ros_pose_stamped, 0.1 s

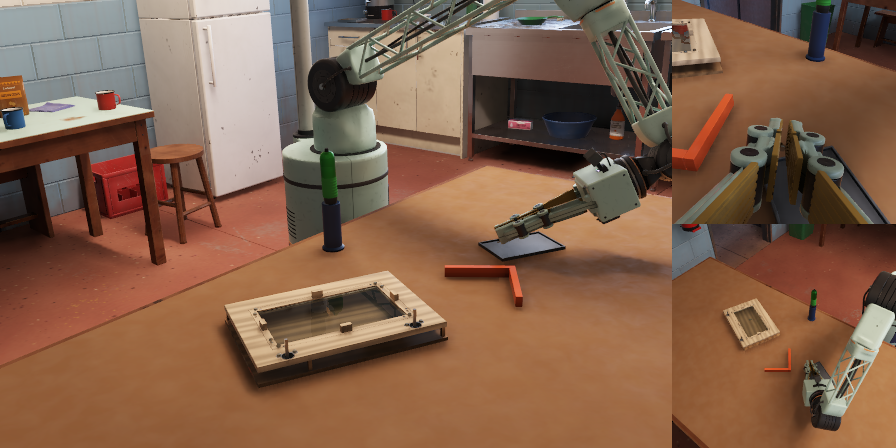R 157 -657 55, -86 31 -41, 37 93 -7, 6. Base. Camera -536 -1809 574, 26 90 -35, 95 -30 -5
pose: {position: {x: 0.1575, y: -0.6568, z: 0.0546}, orientation: {x: -0.177, y: -0.820, z: -0.076, w: 0.539}}
gripper: {position: 0.0058}
base: {forward: 0.0000, left: 0.0000, turn_left: 0.000}

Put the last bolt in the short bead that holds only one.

pose: {position: {x: 0.1267, y: -0.6784, z: 0.0675}, orientation: {x: -0.225, y: -0.841, z: -0.042, w: 0.490}}
gripper: {position: 0.0000}
